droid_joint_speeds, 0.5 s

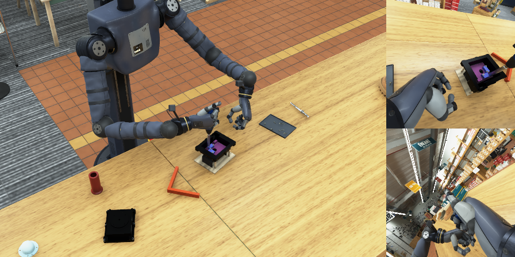R joints 22 21 -22 94 109 -35 13, 569 -23 252, -9 99 8, 99 8 13, 0, tips 69 93 80, 22 36 74, 5 29 65, -11 28 64, -28 40 74. L joints 37 21 -30 80 61 -74 34, 579 75 79, -37 -61 -70, -92 16 35, 4, tips 17 -33 106, 18 -61 108, 6 -43 74, -10 -40 66, -21 -39 59. Torso joints 679. Base. Camera 1418 -1171 1415, -48 56 -67, 76 65 -1

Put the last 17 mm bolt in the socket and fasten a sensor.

[0.00, -0.01, 0.00, -0.01, 0.00, -0.01, -0.01, 1.00, 0.000, 0.000, 0.000, 0.000, 0.000, 0.000, 0.000, 0.000, 0.000, 0.000, 0.000, 0.000, 0.000, 0.000, 0.000, 0.00, 0.00, 0.00, 0.00, 0.00, 0.00, 0.00, 0.96, 0.000, 0.000, 0.000, 0.000, 0.000, 0.000, 0.000, 0.000, 0.000, 0.000, 0.000, 0.000, 0.000, 0.000, 0.000, 0.000, 0.000, 0.000, 0.000]
